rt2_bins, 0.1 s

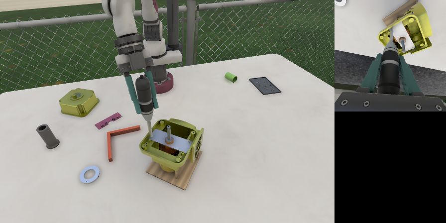R 482 -104 253, 41 10 -90, -20 98 1, 36. Camera 866 -125 561, -74 15 -65, 22 97 -4

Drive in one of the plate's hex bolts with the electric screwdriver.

0 128 128 128 128 128 128 173
